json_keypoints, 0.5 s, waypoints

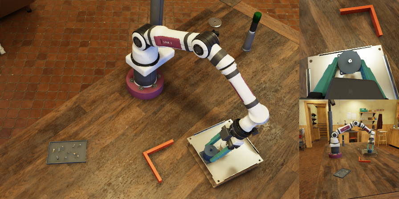R 446 -94 839, -27 -42 -86, -84 54 0, 47. Camera 673 -657 1880, -42 44 -79, 70 71 2
{"arm": {"points": [479.3, -43.3, 943.1, 474.5, -112.0, 839.2, 418.1, -75.6, 839.4]}}

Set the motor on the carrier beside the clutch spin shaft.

{"arm": {"points": [480.3, -41.9, 940.7, 471.4, -107.9, 836.9, 423.4, -76.9, 837.0]}}
